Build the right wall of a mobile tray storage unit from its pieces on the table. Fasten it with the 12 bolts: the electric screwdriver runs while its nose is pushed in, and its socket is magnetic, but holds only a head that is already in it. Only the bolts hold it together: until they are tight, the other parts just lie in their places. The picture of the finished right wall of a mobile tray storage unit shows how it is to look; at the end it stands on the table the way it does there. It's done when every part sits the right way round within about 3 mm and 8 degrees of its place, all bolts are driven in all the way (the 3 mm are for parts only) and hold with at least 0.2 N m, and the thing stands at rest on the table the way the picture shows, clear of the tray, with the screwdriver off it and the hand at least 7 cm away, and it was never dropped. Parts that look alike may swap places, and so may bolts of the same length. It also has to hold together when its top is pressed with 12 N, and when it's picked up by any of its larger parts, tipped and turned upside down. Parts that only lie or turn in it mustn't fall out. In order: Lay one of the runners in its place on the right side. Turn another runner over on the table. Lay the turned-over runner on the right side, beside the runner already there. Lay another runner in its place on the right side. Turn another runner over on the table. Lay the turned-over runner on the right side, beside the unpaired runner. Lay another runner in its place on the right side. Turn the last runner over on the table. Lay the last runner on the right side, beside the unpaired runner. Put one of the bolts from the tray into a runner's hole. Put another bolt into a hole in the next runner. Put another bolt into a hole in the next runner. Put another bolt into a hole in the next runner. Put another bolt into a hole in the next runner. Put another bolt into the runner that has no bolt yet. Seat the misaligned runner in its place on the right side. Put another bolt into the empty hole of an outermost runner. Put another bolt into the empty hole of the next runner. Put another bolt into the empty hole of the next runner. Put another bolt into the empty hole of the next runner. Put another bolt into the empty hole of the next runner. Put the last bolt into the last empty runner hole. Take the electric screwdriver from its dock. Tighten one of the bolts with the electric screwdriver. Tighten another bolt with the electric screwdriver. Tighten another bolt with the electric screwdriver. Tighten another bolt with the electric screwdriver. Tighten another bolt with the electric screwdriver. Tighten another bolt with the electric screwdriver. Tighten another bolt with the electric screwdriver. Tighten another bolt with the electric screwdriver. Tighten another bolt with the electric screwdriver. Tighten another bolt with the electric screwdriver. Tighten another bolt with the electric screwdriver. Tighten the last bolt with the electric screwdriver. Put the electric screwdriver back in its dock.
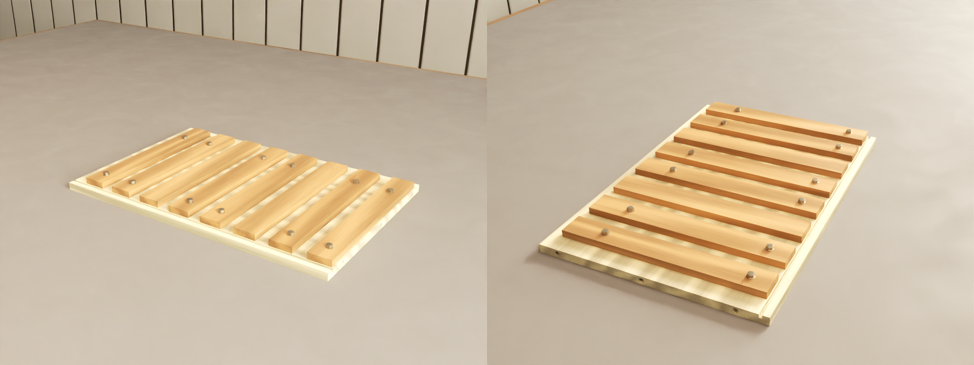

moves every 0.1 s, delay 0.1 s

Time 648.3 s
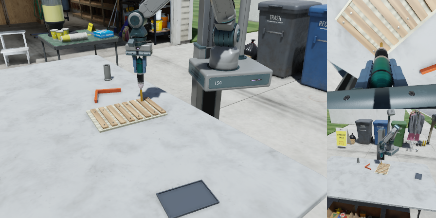C527 R474601542500600502401500517029e544492530

hold
hold
hold
hold
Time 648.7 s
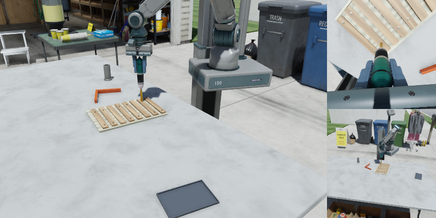C527 R474601542500600502401500517029e544492530

hold
R500504500
hold
hold
